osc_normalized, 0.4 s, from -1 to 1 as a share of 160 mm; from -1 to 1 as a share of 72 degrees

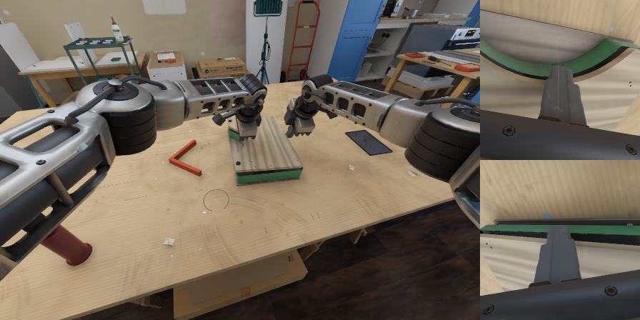R 687 -133 66, 38 12 -92, -89 -20 -40, 0. L 648 37 71, 38 13 -92, 89 22 40, 0. Base. Head 4 42. Camera 124 6 438, 74 5 -67, 7 -100 0

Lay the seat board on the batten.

[0.004, -0.004, -0.031, 0.002, 0.017, 0.003, 1.00, -0.005, -0.003, -0.029, 0.000, 0.014, 0.003, 1.00, 0.000, 0.000, 0.000, 0.000, 0.000]
